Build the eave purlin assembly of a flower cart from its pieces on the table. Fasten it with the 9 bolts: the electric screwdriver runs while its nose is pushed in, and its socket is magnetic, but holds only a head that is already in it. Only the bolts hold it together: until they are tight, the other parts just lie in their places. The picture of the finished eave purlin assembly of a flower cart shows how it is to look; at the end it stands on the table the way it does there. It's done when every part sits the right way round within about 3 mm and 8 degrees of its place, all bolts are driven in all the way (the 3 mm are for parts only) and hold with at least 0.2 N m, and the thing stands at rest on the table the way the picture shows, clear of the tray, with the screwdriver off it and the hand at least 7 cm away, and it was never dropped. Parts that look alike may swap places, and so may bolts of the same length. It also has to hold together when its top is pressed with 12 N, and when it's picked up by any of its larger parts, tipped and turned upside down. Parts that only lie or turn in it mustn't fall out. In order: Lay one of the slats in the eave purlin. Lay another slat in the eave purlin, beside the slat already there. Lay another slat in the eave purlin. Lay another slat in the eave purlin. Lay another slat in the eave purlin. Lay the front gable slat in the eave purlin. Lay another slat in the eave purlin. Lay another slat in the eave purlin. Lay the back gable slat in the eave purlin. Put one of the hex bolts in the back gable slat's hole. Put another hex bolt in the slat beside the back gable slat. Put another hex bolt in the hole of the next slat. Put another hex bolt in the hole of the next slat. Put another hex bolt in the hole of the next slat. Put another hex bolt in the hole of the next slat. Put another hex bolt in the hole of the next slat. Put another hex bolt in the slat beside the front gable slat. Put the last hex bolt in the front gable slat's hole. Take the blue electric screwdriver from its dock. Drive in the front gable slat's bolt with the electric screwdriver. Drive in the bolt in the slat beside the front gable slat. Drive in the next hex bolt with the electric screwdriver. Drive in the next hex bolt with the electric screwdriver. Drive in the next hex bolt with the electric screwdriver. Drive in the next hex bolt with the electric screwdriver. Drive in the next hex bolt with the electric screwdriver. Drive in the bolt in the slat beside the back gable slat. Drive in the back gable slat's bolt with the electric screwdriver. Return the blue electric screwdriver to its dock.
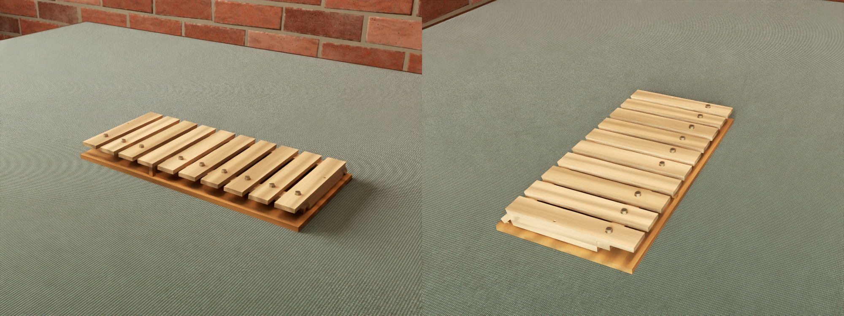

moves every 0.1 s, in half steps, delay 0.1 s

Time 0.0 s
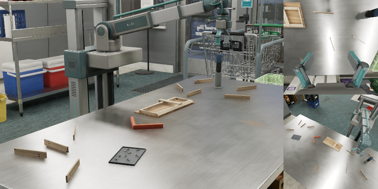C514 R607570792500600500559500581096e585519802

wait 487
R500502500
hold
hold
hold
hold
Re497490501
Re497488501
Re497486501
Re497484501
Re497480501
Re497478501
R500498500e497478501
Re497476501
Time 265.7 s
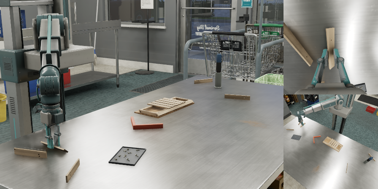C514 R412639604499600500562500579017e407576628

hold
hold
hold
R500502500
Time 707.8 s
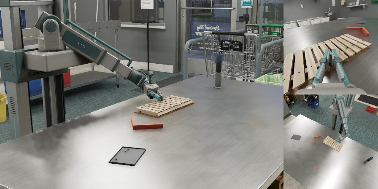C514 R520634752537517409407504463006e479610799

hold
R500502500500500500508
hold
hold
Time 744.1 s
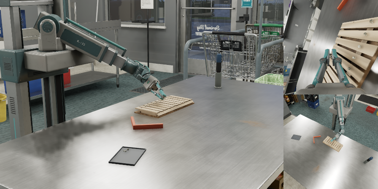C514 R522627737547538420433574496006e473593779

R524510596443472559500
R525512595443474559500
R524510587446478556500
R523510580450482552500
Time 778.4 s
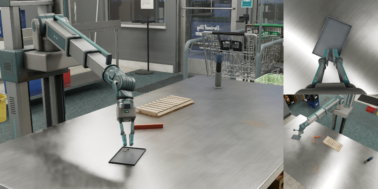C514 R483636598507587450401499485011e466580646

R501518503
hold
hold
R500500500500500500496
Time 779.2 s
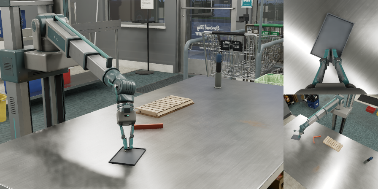C514 R483639598507587450401500486006e466583646

R503502499
R507502499
R512500499500500500507
R512496499
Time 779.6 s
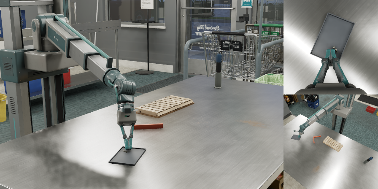C514 R484640598507587451401500486000e466583646

R496500500
hold
hold
R497500501
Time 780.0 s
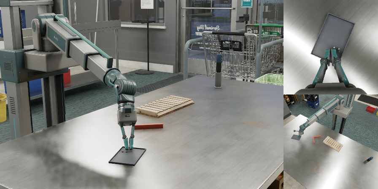C514 R484639598507587450401500486004e467583646

hold
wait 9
R500500500500500500507
hold
hold
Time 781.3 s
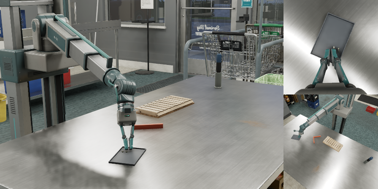C514 R484639598507587450401500486004e466583646

hold
hold
R502488501
R502474501504500502500
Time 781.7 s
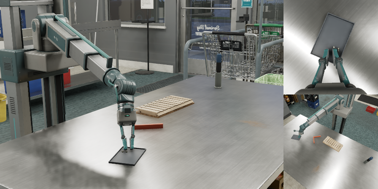C514 R484639598507587450401500486011e466583646

R504466502518496504500
R504466500536494509500
R506470501551490509500
R511470501559488511500
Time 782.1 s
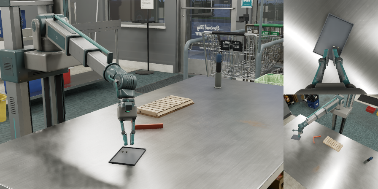C514 R484635598505592460401498484011e467578643

R510474503557488510500
R509478504551490509500
R505486503541492507500
R504488502530494503500
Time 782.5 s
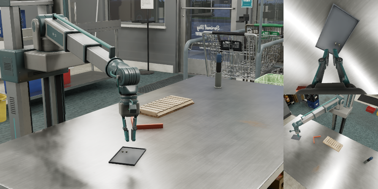C514 R485631599501599490403499477011e471570627

R502492501517496502500
hold
hold
R500500500502500501500
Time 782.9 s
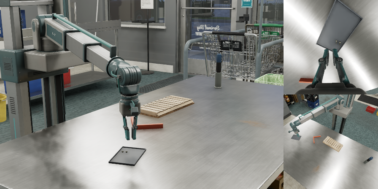C514 R486629599500600500403500475011e473568620

hold
hold
hold
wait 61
R500494500500508500500
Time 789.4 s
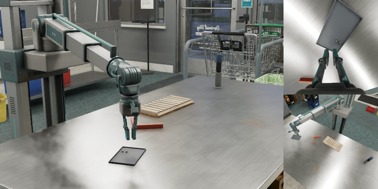C514 R486629599500600500403500475011e473569620

R500486500500520500500
R499480497500540500500
R500478496500558500509
R500482491500572500500
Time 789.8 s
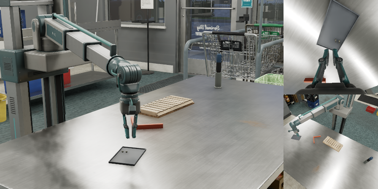C514 R486627599500600500401500488011e473567620

R501486489500580500500
R500492491500584500500
R500494491500586500500
R499498493500586500500
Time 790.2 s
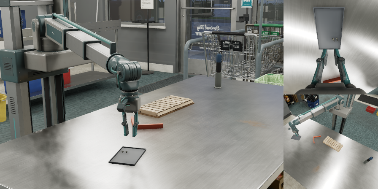C514 R486625597500600500405500531020e473565618

R499500493500586500500
R499504493500586500500
R499506493500586500500
R500510491500582500500
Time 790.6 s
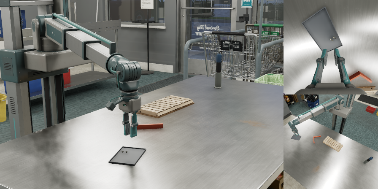C514 R486625596500600500430500571020e473565617

R500510491500578500500
R500512491500568500500
R499514493500556500500
R500514496500540500500
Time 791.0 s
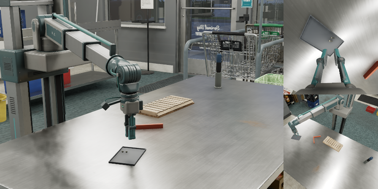C514 R486627595500600500466500594020e473566616

R500516496500528500500
R501512498
hold
hold
